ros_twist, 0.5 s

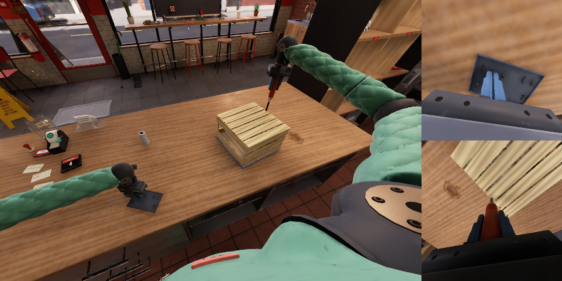R 765 -662 1106, 0 1 -100, 36 93 1, 30. L 571 185 775, -1 0 -100, -47 -88 0, 2. Base. Head -21 46. Camera 137 -32 1522, 64 -25 -72, -36 -93 0

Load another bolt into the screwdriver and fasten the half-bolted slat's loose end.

right_twist: {linear: {x: 0.000, y: 0.000, z: 0.001}, angular: {x: 0.00, y: 0.00, z: 0.00}}
right_gripper: {position: 0.021}
left_twist: {linear: {x: 0.000, y: 0.000, z: 0.000}, angular: {x: 0.00, y: 0.00, z: 0.00}}
left_gripper: {position: 0.000}
cmd_vel: {linear: {x: 0.000, y: 0.000}, angular: {z: 0.000}}
head: {pan: 0.00, tilt: 0.00}
